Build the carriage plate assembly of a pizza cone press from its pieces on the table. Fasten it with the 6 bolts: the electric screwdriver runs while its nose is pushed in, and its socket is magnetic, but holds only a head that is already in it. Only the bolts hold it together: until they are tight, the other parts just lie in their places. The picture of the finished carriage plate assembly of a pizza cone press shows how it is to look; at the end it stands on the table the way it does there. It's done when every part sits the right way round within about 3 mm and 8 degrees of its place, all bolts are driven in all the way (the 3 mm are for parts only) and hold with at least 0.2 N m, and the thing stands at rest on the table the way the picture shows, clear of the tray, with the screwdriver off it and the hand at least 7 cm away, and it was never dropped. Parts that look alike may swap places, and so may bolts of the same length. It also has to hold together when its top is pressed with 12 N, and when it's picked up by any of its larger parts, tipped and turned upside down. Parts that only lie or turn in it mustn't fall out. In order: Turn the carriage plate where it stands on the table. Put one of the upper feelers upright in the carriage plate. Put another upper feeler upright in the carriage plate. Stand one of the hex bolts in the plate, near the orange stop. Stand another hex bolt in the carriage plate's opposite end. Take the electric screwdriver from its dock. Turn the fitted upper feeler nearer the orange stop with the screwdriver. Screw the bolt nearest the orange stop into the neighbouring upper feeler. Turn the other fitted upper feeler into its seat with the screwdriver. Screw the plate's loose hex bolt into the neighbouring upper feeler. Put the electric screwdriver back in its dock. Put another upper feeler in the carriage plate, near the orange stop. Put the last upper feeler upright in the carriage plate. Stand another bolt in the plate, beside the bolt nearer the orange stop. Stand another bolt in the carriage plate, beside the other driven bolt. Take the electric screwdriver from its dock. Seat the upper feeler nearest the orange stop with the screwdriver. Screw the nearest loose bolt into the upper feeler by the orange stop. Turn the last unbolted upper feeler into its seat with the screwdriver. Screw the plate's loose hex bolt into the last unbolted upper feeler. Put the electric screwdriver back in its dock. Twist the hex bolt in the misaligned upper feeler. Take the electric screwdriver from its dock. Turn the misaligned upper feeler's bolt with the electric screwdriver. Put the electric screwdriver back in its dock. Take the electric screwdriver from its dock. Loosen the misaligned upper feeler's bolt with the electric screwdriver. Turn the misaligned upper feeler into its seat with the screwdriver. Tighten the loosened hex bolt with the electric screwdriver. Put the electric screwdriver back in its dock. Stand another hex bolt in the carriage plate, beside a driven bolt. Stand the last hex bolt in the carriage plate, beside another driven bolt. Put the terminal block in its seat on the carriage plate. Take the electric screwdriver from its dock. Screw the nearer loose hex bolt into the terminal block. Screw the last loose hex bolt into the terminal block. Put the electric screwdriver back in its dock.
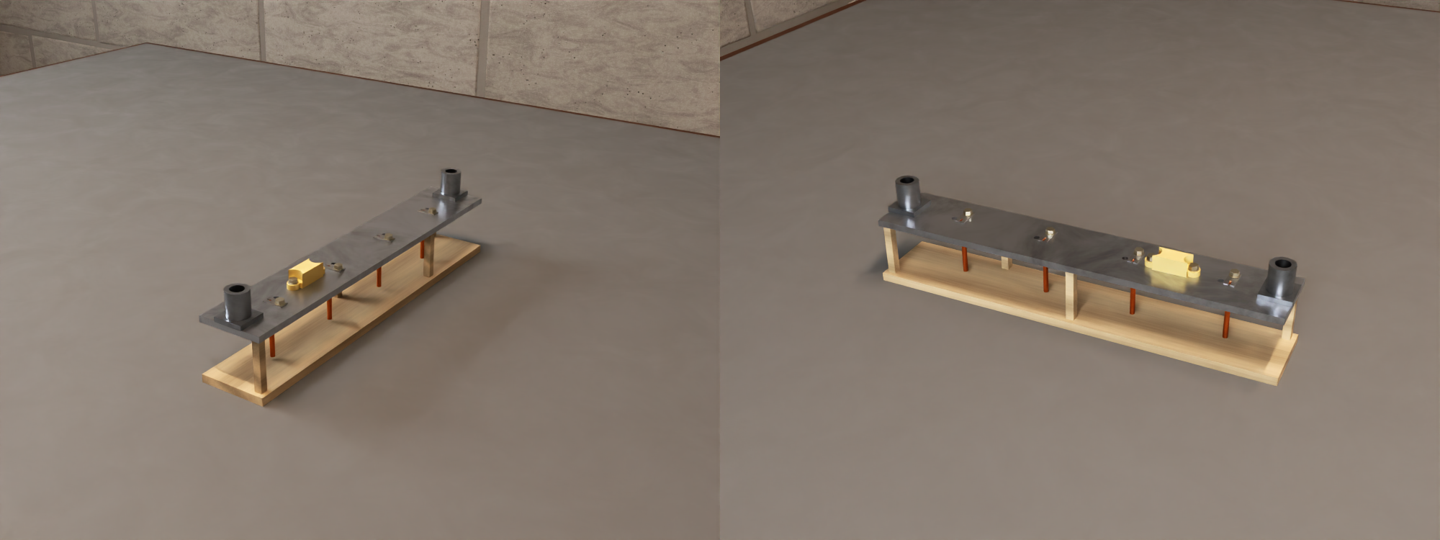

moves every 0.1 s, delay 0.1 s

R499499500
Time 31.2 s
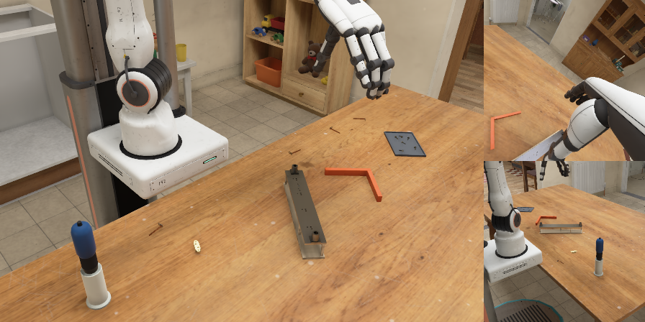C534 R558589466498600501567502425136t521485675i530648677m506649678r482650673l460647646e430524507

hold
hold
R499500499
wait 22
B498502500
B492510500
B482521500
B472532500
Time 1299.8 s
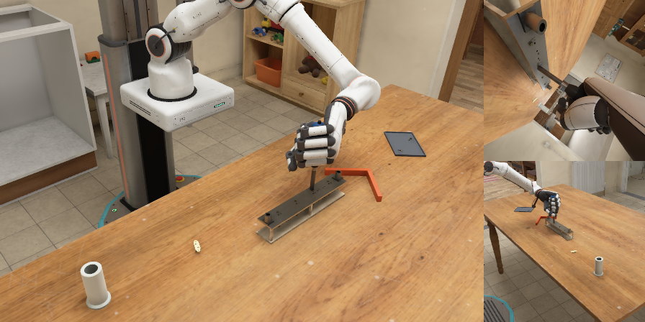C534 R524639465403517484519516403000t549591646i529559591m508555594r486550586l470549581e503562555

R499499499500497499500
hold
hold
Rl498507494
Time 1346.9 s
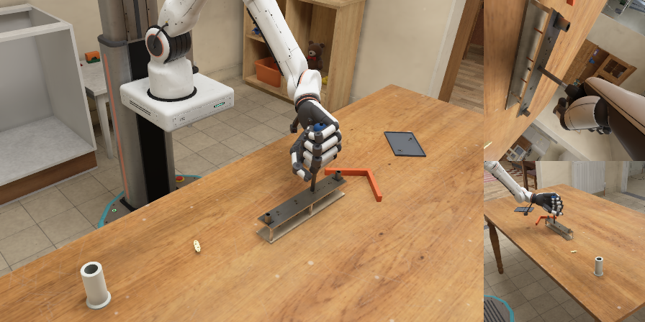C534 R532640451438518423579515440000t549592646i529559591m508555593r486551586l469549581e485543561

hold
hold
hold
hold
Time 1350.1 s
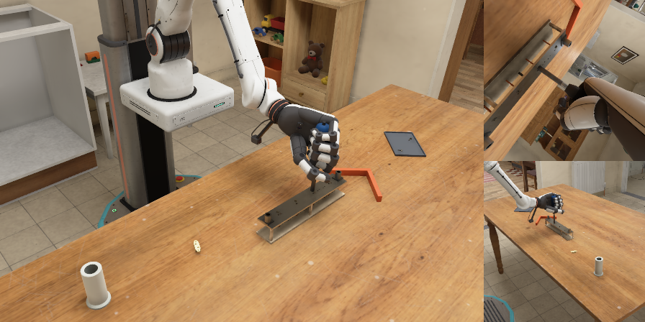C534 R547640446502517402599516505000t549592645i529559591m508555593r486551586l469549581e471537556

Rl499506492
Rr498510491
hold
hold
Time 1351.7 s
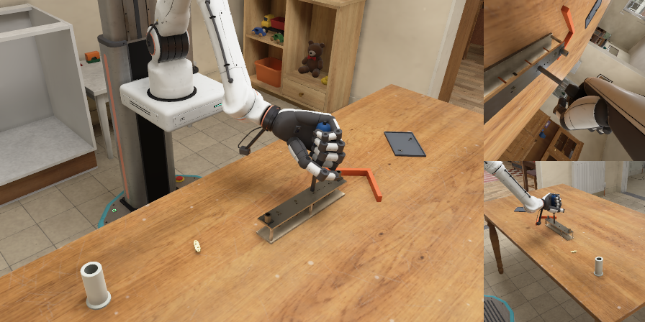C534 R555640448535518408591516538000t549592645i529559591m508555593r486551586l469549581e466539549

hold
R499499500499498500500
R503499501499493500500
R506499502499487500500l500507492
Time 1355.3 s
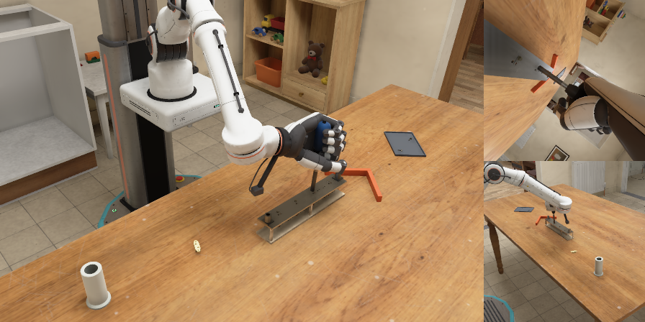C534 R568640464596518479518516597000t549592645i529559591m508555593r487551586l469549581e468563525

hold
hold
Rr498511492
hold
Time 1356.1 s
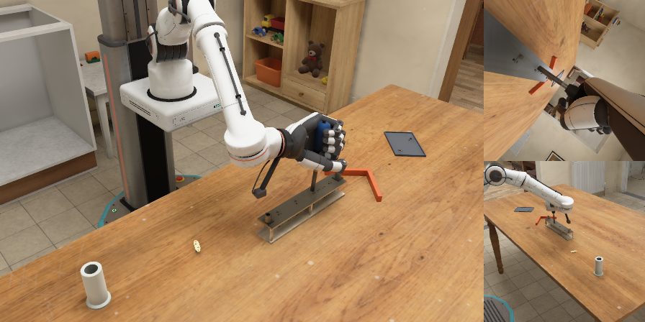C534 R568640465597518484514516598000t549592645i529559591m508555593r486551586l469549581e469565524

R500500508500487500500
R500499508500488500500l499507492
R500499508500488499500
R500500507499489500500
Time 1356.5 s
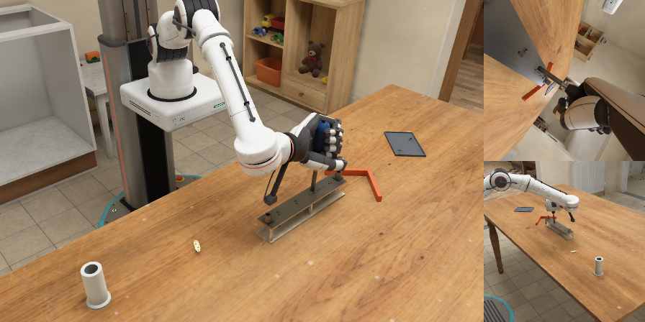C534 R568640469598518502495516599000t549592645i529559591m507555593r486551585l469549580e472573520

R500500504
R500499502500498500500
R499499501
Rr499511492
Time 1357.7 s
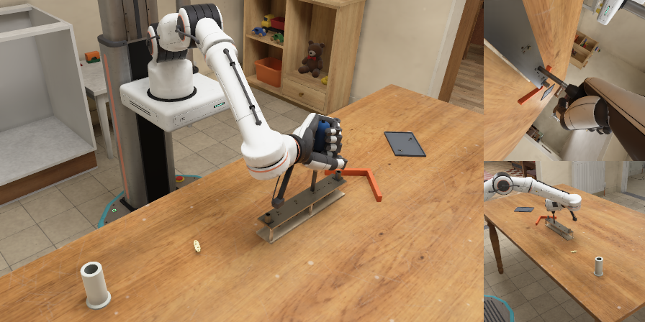C534 R568640471598518510487516598000t549592645i529559591m508555593r486551585l469549581e474578518

hold
hold
hold
Ri501507493
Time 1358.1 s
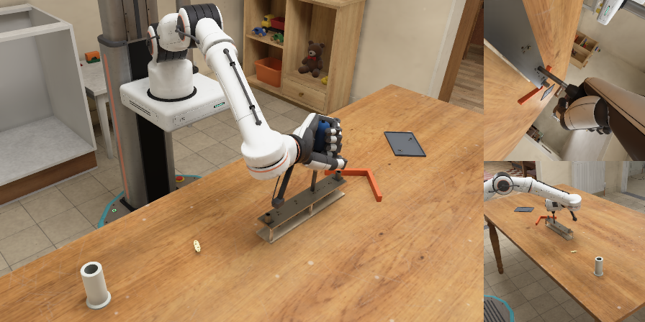C534 R568640471598518510487516598000t549592645i529559591m508555593r486551585l469549581e474578518

hold
hold
hold
hold
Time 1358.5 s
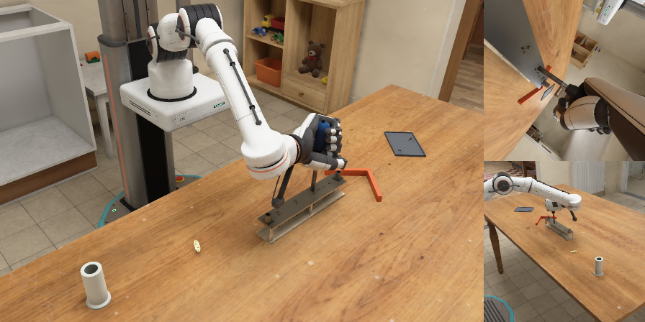C534 R568640471598518510487516598000t549592645i529559591m508555593r486551585l469549581e474578518

hold
hold
Rl500507493
hold
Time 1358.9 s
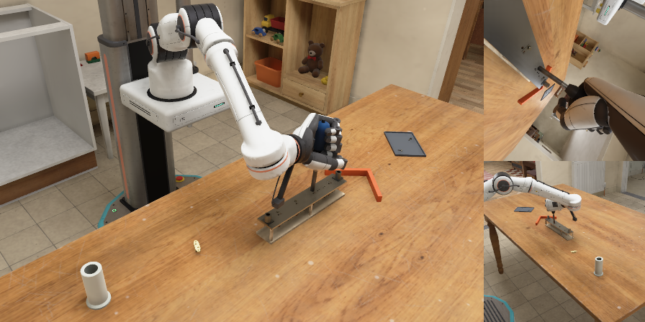C534 R568640471598518510487516598000t549592645i529559591m508555593r486551585l469549581e474578518

hold
hold
hold
hold
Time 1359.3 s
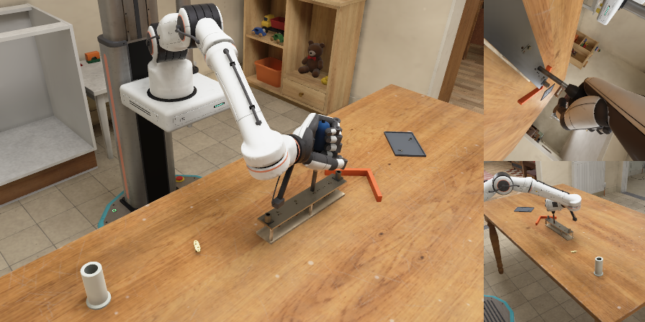C534 R568640471598518510487516598000t549592645i529559591m508555593r486551586l469549581e474578518

hold
hold
Rm500509492l499506492
hold
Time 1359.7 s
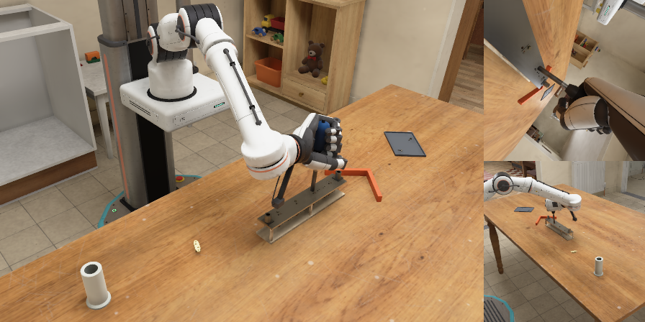C534 R568640471598518510487516598000t549592645i529559591m508555593r486551586l469549581e474578518

hold
hold
hold
hold
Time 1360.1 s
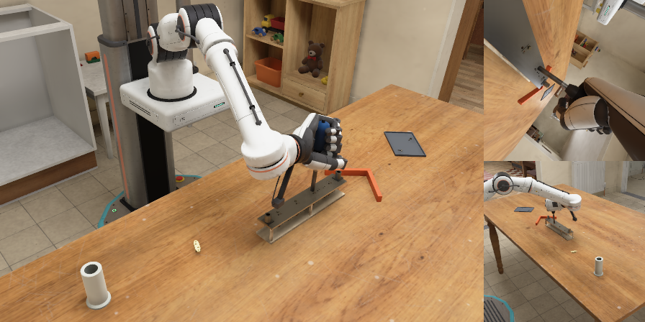C534 R568640471598518510487516598000t549592645i529559591m508555592r486551585l469549581e474578518

Rl500507492
hold
hold
hold
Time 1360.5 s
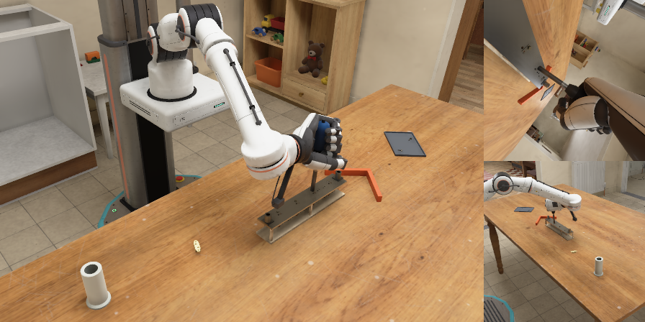C534 R568640471598518510487516598000t549592645i529559591m508555592r486551585l469549581e474578518

hold
R499499500m500509493
R498498500
R498496500r498511493
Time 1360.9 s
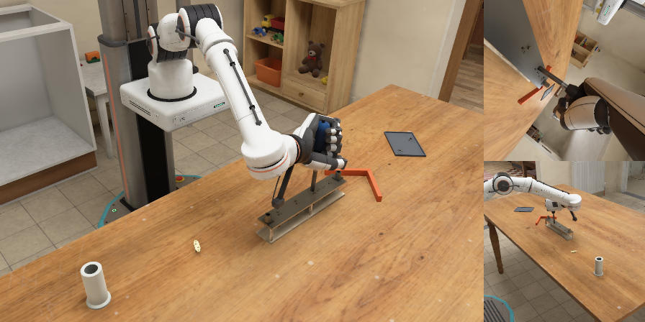C534 R568640471598518510487516598000t549592645i529559591m508555593r486551585l469549581e474578518

R499494500
R500493498500504500500
R499494495500510500500
R498497494499512501500
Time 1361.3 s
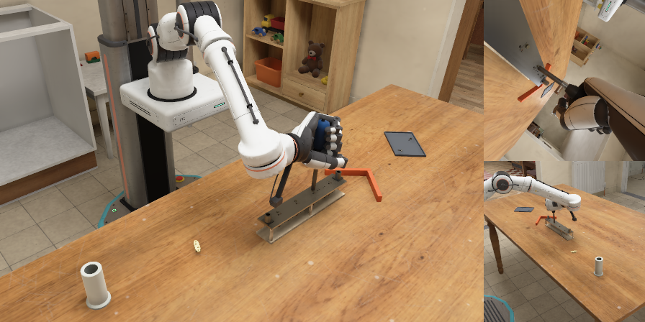C534 R568638469599516505493515599000t549592645i529559591m508555593r486551586l469549581e473577519

R498497494499513501500r499511492
R498496494500514501500
R496497493500514502500i500507492
R495498493500513502500
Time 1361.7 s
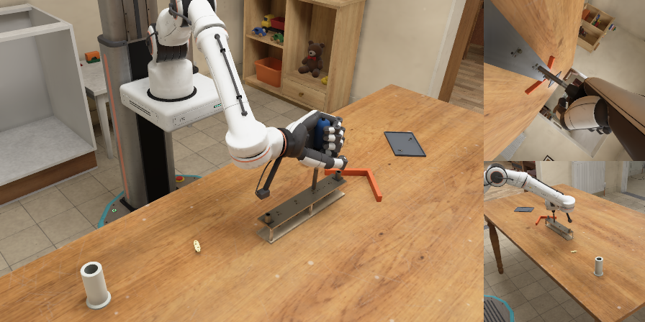C534 R568638466598516487510516598000t549592645i529559591m508555593r486551586l469549581e469567523

R496499493500513501500
R496500493500514501500
R495499494501514501500
R495498495501514501500
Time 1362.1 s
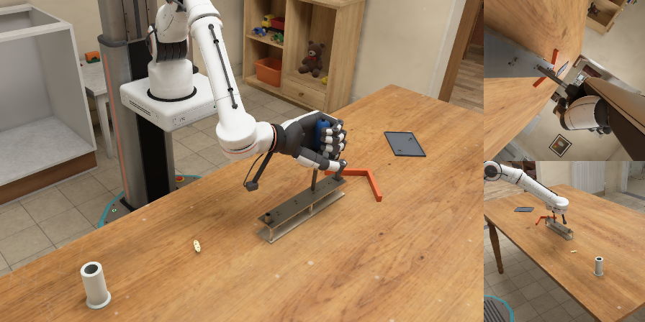C534 R567638460592516465533516593000t549592645i529559590m508555593r486551586l469549581e467559527

R495498495500514501500i500507493
R495498495500513501500m499510493
R495498495501513501500
R495497496501514501500
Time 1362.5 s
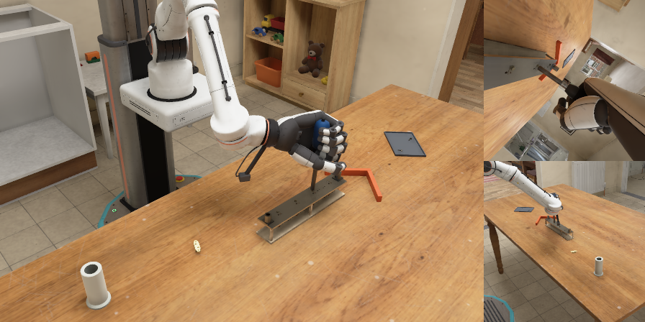C534 R564638456583516447551515585000t549592645i529559590m508555593r486551586l469549581e465552533

R495498496500514501500
R494498496500514501500i501507493
R494498496501514501500
R493498497501514501500
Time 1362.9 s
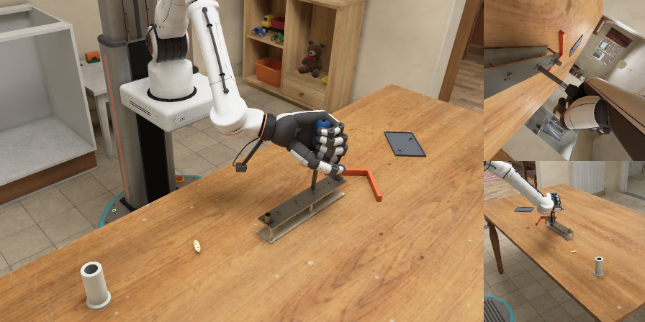C534 R562638453572516432566516574000t549592645i529559591m507555593r486551586l469549581e464546539

R492499497501514501500
R492498497501514501500
R493498497500513501500
R493498497500514500500
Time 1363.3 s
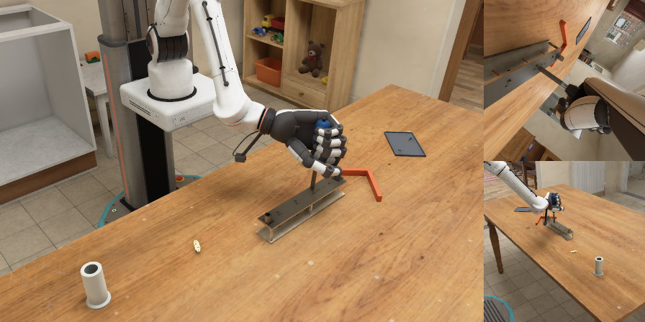C534 R558638450554517417581516556000t549592645i529559591m507555593r486551586l469549581e464542544

R493498498501514500500
R492497499501514500500
R492497499501514500500
R492498499501514501500m500509493
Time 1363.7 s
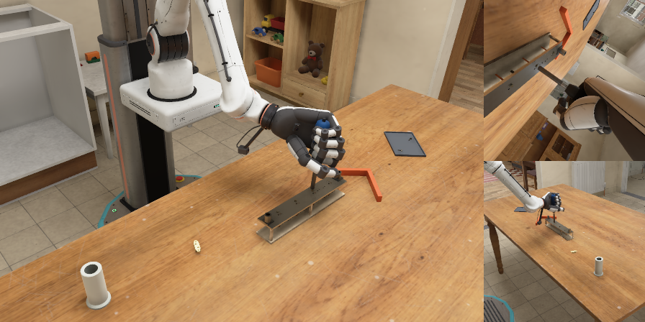C534 R554638448536517408591515538000t549592645i529559590m507555593r486551586l469549581e465539550

R491499500500514501500l499506491
R491499501500514500500
R493498501500514500500
R493498501501514500500
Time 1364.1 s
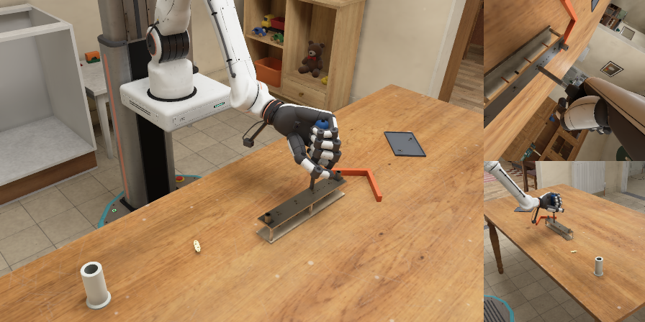C534 R549638447516517403597516519000t549592645i529559590m508555592r486551585l469549580e467537554

R493497501501514500500
R493497502500514500500l500507492
R493498502500514500500
R492498502500514499500
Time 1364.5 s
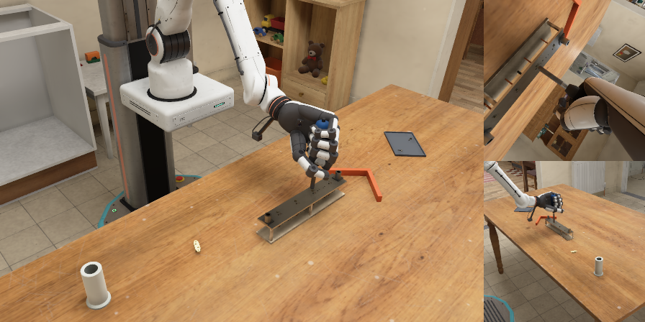C534 R545638447496517402599516499000t549592645i529559590m508555592r486551585l469549580e470536558

R492497502500515499500
R492498502500515500500
R492499503500514500500
R493498503500514500500
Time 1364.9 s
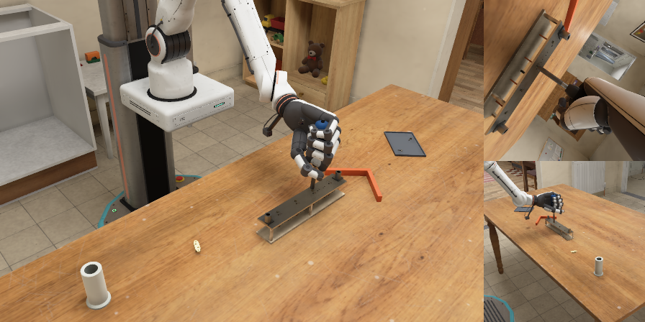C534 R541638447475517405596516478000t549592645i529559590m508555592r486551585l469549580e474537560

R493497503500514500500
R494497504500515500500
R494497505500515499500
R494498506500514499500
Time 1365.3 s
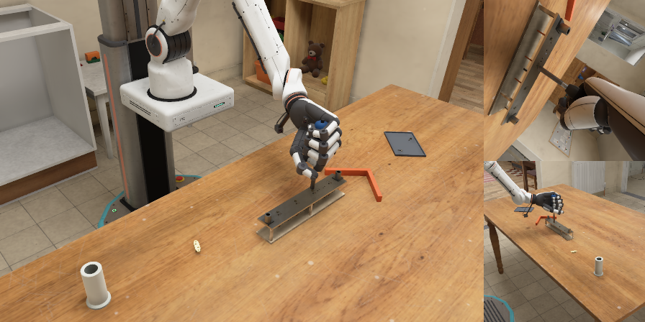C534 R537638448458517411590516460000t549592645i529559590m508555592r486551585l469549580e479539561

R494498506500514500500
R494498505500514500500
R494498505500515500500
R495497505500515500500
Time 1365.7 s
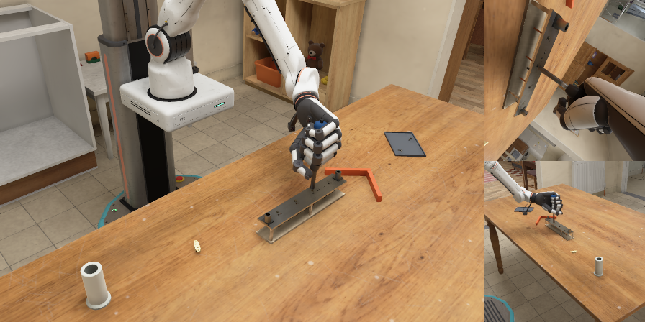C534 R532638451439517423579516441000t549592645i529559590m508555592r486551585l469549580e484541562

R495497506500515499500
R495497506500514499500
R495497507500514500500
R496497506500515500500
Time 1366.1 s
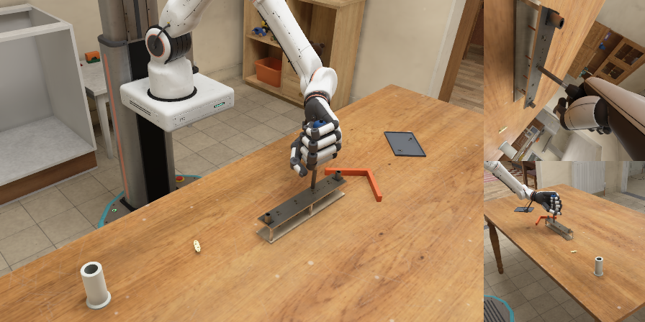C534 R529638455424518438565516425000t549592645i529559590m508555592r486551585l469549580e489545561

R496498506500515500500
R497498506500514500500
R498498506499514500500
R498498507499515500500
